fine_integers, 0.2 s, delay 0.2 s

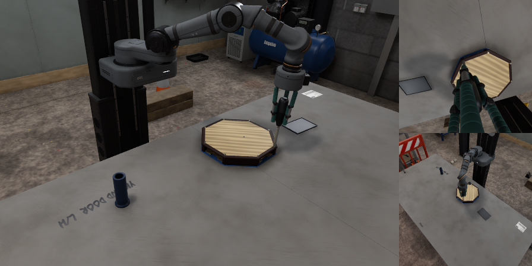R 630 303 169, -3 0 -100, 42 -91 -2, 35. Base. Camera 1184 -618 715, -63 58 -52, 66 75 4
62951,30277,16879,-30556,-6799,490,3525,0,0,0

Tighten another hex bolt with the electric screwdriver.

63149,28350,20720,-30557,-6805,448,2633,-1,-6,0
